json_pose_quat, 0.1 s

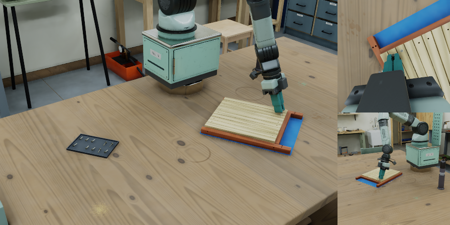R 437 125 45, 34 11 -94, 25 -97 -2, 6. Camera 1258 -960 778, -71 50 -50, 58 82 0
{"arm": {"position": [0.437, 0.125, 0.045], "rotation": [0.032, -0.976, -0.124, -0.177], "gripper": 0.006}}

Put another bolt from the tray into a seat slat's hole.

{"arm": {"position": [0.437, 0.125, 0.044], "rotation": [0.032, -0.976, -0.124, -0.176], "gripper": 0.000}}
